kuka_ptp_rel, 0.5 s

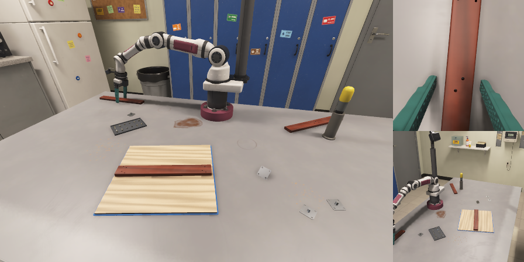R joints 94 73 44 -15 57 163, -37 -619 15, -1 -25 -97, -100 3 0, 64. Camera 867 158 434, -81 -26 -52, -29 96 -2

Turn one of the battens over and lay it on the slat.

PTP_REL {A1 0.01, A2 -0.01, A3 0.07, A4 0.05, A5 -0.11, A6 0.02}
GRIP(30.1)
